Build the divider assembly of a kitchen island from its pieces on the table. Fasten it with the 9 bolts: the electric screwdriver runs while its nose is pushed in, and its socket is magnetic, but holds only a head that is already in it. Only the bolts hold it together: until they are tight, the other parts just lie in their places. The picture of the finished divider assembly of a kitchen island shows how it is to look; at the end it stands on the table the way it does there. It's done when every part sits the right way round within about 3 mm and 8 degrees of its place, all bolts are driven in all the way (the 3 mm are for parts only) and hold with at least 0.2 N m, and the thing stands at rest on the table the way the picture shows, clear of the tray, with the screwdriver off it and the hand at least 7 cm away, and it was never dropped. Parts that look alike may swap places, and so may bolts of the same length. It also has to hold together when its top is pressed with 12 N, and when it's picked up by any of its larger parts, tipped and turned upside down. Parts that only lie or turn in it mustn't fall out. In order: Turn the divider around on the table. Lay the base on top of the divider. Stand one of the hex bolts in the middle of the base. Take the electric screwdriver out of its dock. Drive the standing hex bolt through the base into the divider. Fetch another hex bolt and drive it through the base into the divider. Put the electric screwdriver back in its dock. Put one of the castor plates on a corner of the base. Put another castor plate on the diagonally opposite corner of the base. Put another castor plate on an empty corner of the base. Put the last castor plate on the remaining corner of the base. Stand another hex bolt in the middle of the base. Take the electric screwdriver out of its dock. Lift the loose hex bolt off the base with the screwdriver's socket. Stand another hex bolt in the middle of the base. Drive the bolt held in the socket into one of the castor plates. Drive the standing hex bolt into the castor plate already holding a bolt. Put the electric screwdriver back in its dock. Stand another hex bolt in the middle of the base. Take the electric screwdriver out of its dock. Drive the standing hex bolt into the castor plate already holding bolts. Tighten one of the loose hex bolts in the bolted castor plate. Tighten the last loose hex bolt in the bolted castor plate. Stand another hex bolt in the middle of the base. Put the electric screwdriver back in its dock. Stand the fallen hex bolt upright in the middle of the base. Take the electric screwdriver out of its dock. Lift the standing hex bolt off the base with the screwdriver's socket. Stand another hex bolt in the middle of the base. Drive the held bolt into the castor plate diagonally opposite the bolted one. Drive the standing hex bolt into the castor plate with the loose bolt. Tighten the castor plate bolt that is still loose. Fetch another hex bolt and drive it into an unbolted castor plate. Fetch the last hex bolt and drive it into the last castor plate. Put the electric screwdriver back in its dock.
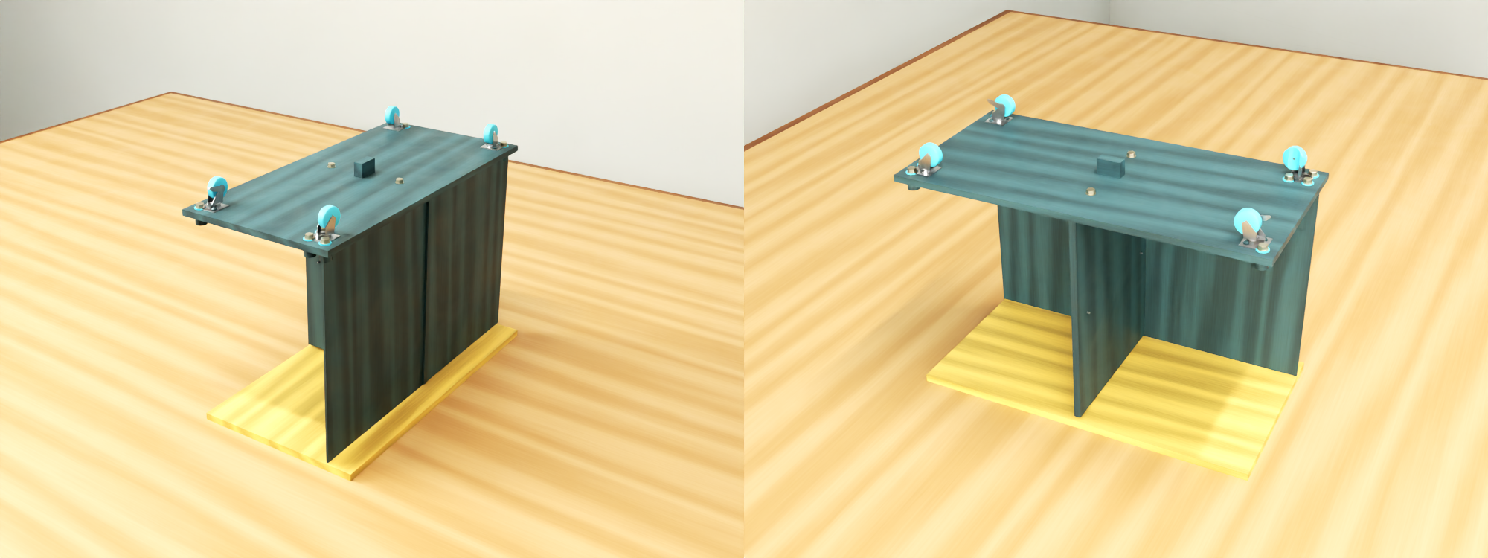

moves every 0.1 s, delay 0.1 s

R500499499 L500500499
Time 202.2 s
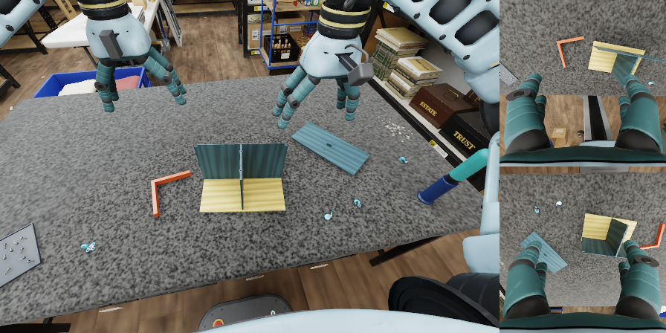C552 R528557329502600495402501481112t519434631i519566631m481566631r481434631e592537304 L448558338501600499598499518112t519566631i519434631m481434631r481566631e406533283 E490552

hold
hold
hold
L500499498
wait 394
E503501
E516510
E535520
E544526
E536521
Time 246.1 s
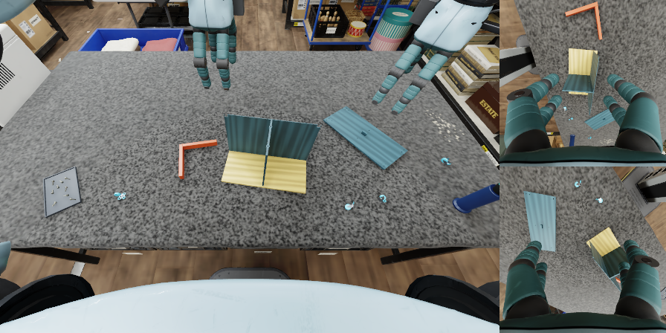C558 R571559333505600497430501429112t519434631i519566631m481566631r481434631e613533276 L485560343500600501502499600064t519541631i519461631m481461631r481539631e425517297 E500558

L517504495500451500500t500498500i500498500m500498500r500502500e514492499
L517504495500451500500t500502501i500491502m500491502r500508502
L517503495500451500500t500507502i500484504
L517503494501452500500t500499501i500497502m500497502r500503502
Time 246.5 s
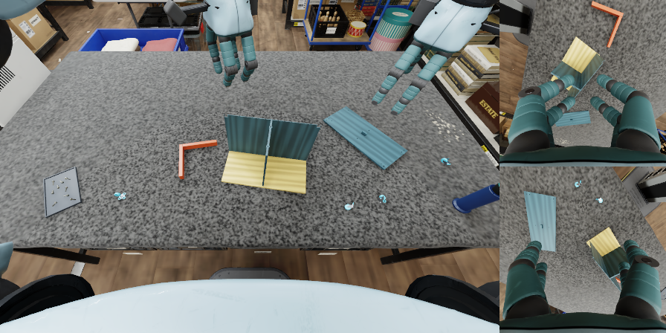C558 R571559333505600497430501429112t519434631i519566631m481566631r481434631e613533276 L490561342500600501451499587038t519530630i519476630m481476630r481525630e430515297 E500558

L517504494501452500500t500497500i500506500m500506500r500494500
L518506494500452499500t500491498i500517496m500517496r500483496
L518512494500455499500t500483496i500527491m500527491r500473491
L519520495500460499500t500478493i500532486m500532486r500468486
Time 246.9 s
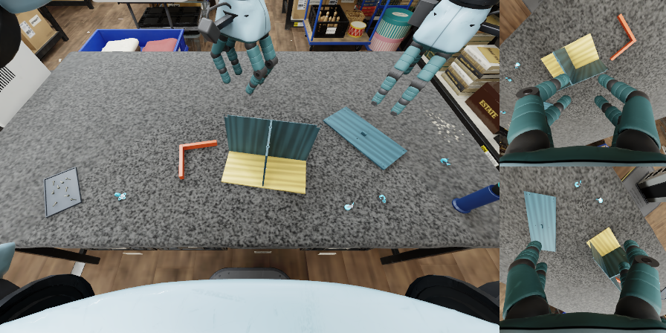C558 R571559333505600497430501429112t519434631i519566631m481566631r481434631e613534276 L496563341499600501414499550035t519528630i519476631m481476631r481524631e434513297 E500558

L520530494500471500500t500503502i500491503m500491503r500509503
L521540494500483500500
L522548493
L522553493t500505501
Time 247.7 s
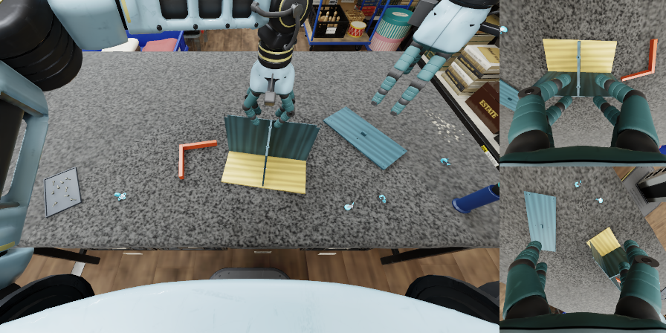C558 R571559333505600497430501429112t519434631i519566631m481566631r481434631e613533276 L509587337498600500401498514033t519525631i519475631m481475631r481525631e444520300 E500558

hold
hold
L499500499
hold
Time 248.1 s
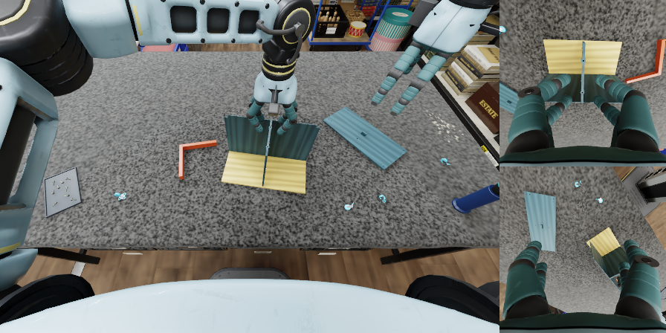C558 R571559333505600497430501429112t519434631i519566631m481566631r481434631e613533276 L511591337499600500401499514033t519525631i519475631m481475631r481525631e445522301 E500558

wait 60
L499500499t500498500i500502500m500502500r500498500
L499506499t500497500i500506499m500506499r500494499
L499514499501501499500t500492498i500514496m500514496r500486496
L499521499t500485495i500525491m500524491r500476491
L499526500t500480492i500529486m500529486r500471486
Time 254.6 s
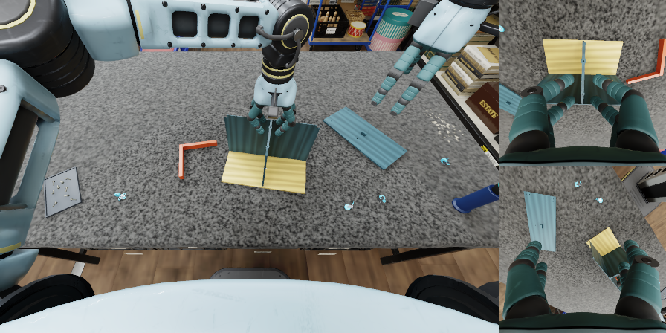C558 R571559333505600497430501429112t519434631i519566631m481566631r481434631e613533276 L511593337499600501401499514021t519520630i519483630m481483630r481517630e445523301 E500558

L499526500500501500500t500503502i500493503m500493503r500507503
L499524499
L499521499
L499519498
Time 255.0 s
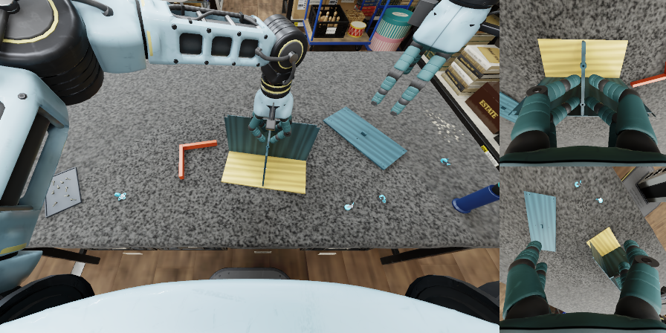C558 R571559333505600497430501429112t519434631i519566631m481566631r481434631e613533276 L511602337499600501401499515016t519518630i519486630m481485630r481515630e445526303 E500558

L499514499
Lm500499500r500501500
hold
hold
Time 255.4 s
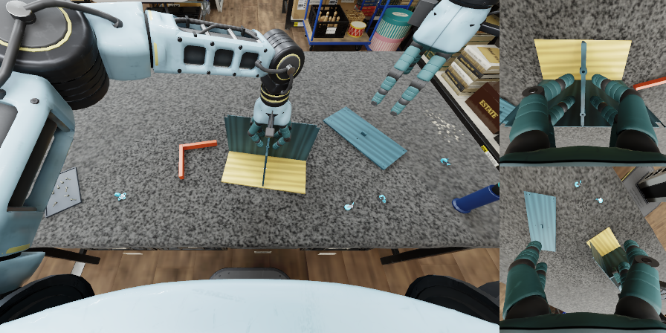C558 R571559333505600497430501429112t519434631i519566631m481566631r481434631e613533276 L511606337499600501401499515024t519520631i519480631m481480631r481520631e445528303 E500558

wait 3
Lt500495500i500506500m500505500r500495500
hold
Lt500495500m500505500r500495500
Lt500498499i500503499m500502499r500497499
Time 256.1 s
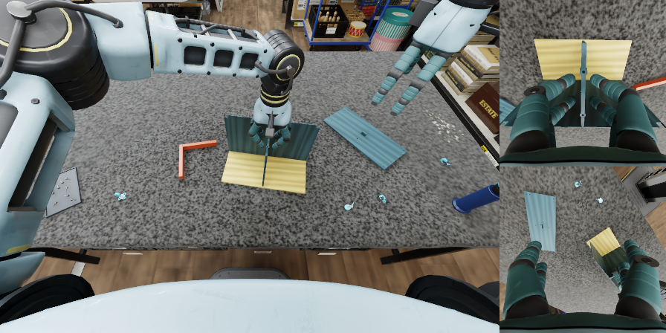C558 R571559333505600497430501429112t519434631i519566631m481566631r481434631e613533276 L511606337499600501401499515017t519517631i519483631m481483631r481517631e445528303 E500558

Lt500493497i500511495m500511496r500489496
Lt500488495i500519491m500518492r500482492
Lt500486494i500521489m500521490r500479490
Lt500491496i500515493m500514493r500485493
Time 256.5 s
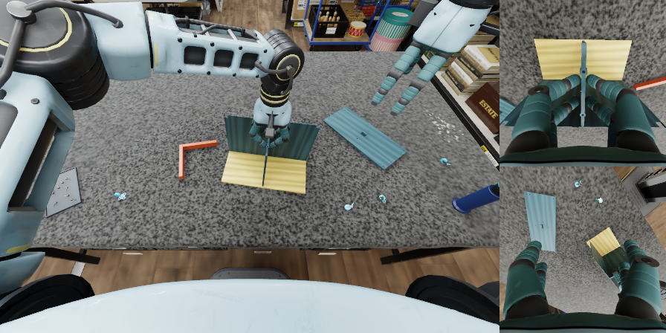C558 R571559333505600497430501429112t519434631i519566631m481566631r481434631e613533276 L511606337499600501401499515002t519510629i519492628m481491628r481509629e445528303 E500558

Lt500491496i500516492m500515492r500483491
Lt500483491i500527483m500526483r500472482
Lt500480488i500531478m500530479r500469478
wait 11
L499497498r500469477
L498492499
L498486499
L499481499
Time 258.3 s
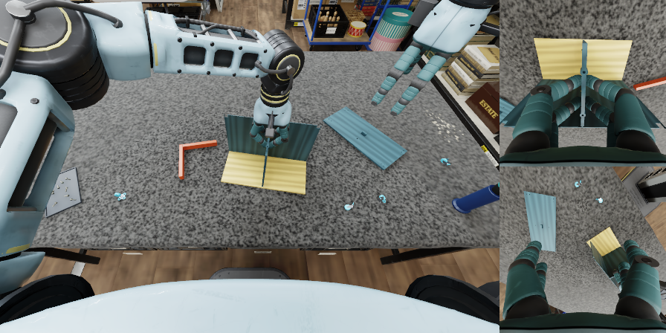C558 R571559333505600497430501429112t519434631i519566631m481566631r481434631e613533276 L511606337499600501401499515000t519508628i519494628m481493628r481508628e445528303 E500558

L499479499501502500500
L499482498501507500500t500481489
L498486497500514500500
L497491496500524500500
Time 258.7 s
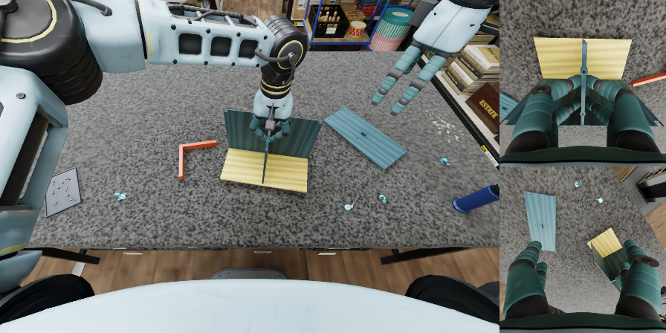C558 R571559333505600497430501429112t519434631i519566631m481566631r481434631e613533276 L511600337499600501402499518000t519508628i519494628m481493628r481508628e445526302 E500558

L497495495500533500500
L496498494500539500500
L496499493500542500500
L495499493500543500500
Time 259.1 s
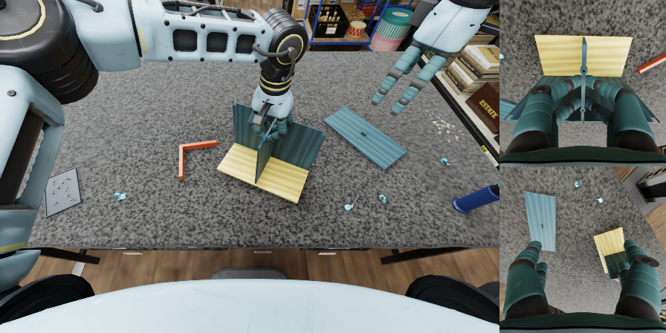C558 R571559333505600497430501429112t519434631i519566631m481566631r481434631e613533276 L511598336500600501412499547000t519508628i519494628m481493628r481508628e443526303 E500558

L495498493500543500500
L496498492500543500500
L495499493500543500500
L496499493500543500500e495503500
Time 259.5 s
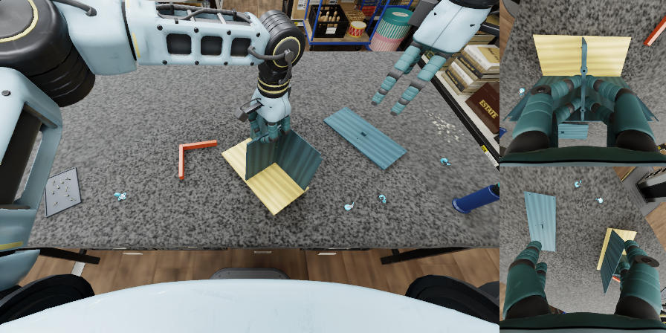C558 R571559333505600497430501429112t519434631i519566631m481566631r481434631e613533276 L509598335500600501443499582000t519508628i519494628m481493628r481508628e440527303 E500558

L495499493500543500500
L495499493500543500500
L495498493500543500500
L495499493500544500500
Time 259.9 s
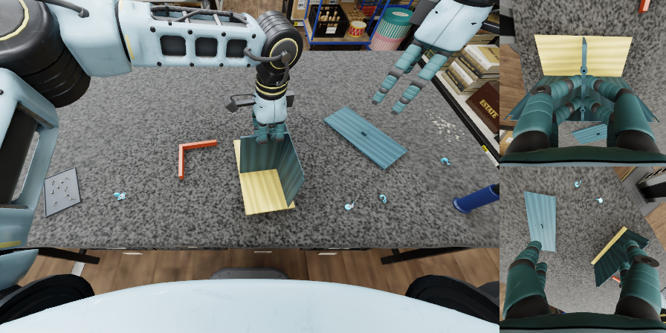C558 R571559333505600497430501429112t519434631i519566631m481566631r481434631e613533276 L508598333501600501487499599000t519508628i519494628m481493628r481508628e438528303 E500558

L496499492500544500500
L496499493500544500500
L496499493500543500500i500531477
L495498493500543500500
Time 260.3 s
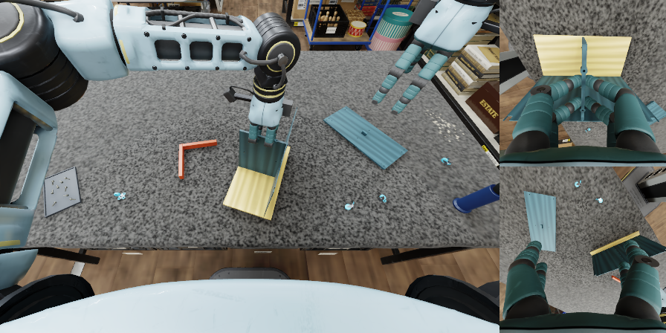C558 R571559333505600497430501429112t519434631i519566631m481566631r481434631e613533276 L508598331501600500535499594000t519508628i519494628m481493628r481508628e436529304 E500558

L495498492500543500500
L495498492499544500500
L496498492499544500500
L496499493500543500500
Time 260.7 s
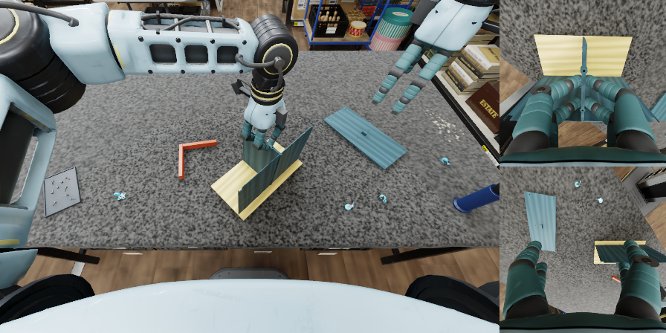C558 R571559333505600497430501429112t519434631i519566631m481566631r481434631e613533276 L507597329501600500574500567000t519508628i519494628m481493628r481508628e434531304 E500558

L496499493500543500500e496502500
L496499493500542499500
L496500494500540499500
L497504495500531500500
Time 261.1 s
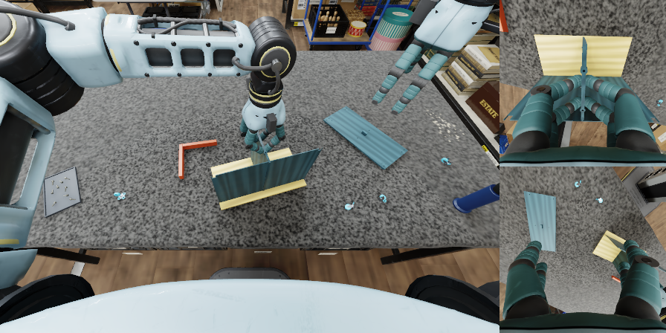C558 R571559333505600497430501429112t519434631i519566631m481566631r481434631e613533276 L506597327500600499597500525000t519508628i519494628m481493628r481508628e433532304 E500558

L497509496500521500500
L498514497500511500500
L499517498
L499516499500502500500
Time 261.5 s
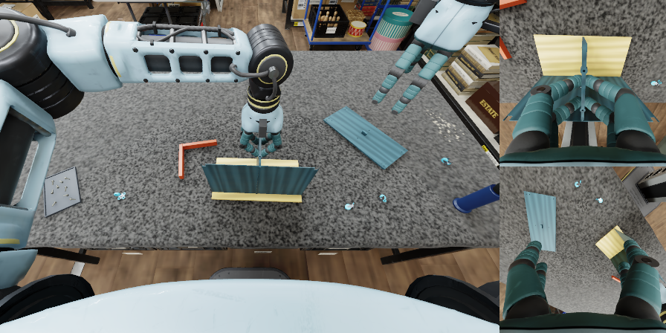C558 R571559333505600497430501429112t519434631i519566631m481566631r481434631e613533276 L505600326500600499600500497000t519508628i519494628m481493628r481508628e432534304 E500558

L499513499
L499509499
hold
Lt500481489i500530478r500470479
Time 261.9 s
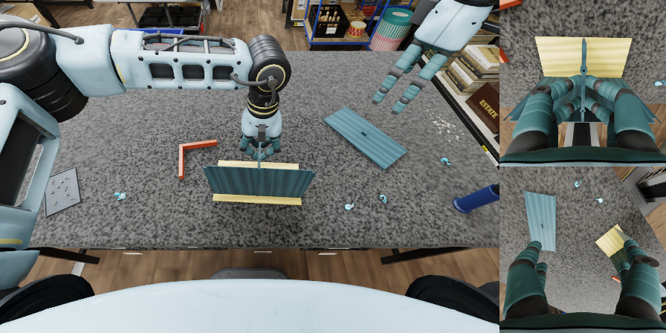C558 R571559333505600497430501429112t519434631i519566631m481566631r481434631e613533276 L505603326500600499600499495000t519508628i519494628m481493628r481507628e432535305 E500558

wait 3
Li500529479m500528480
L499508496t500491496i500515492m500515492r500485492
Lt500501500i500499500m500499500r500501500
Lt500502500i500498500m500498500r500502500
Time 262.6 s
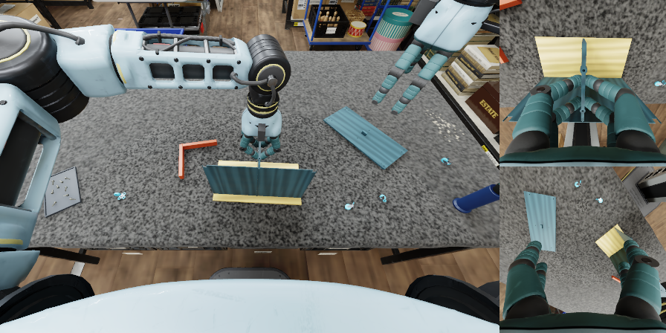C558 R571559333505600497430501429112t519434631i519566631m481566631r481434631e613533276 L505603326501600498600499495000t519508628i519493628m481493628r481508628e432535305 E500558

Lt500504500i500496500m500496500r500504500
L499501498
hold
Lt500502501i500496501m500497501r500503501
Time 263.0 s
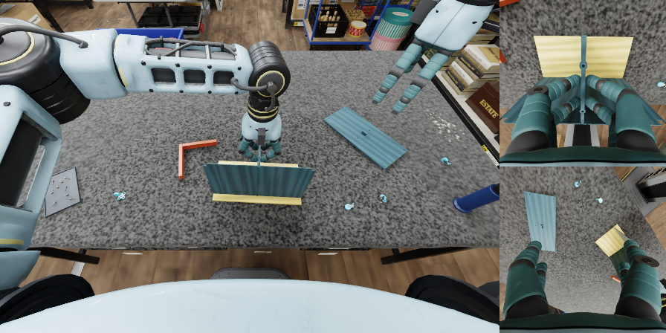C558 R571558333505600497430501429112t519434631i519566631m481566631r481434631e613533276 L505605326500600498600500495006t519512628i519490628m481489628r481511628e432536305 E500558

Lt500504502i500494502m500495502r500505502
Lt500505502i500494502m500494502r500505502
L499499499t500505502i500495502m500495502r500505502
L499496499m500496501
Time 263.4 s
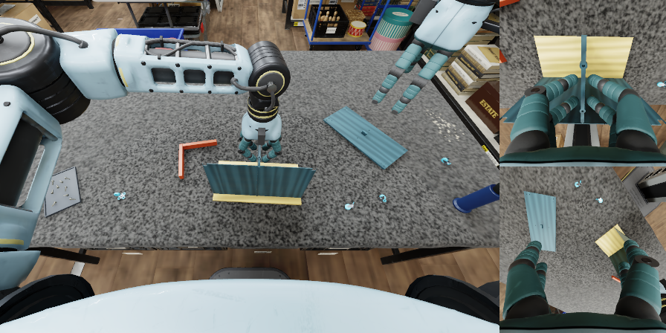C558 R571558333505600497430501429112t519434631i519566631m481566631r481434631e613533276 L505605326500600499600500495014t519515630i519485630m481485629r481515630e432536305 E500558

L499493499i500498501m500497501
L499486499
L498479498t500501500i500499500r500501500
L499471498i500499500
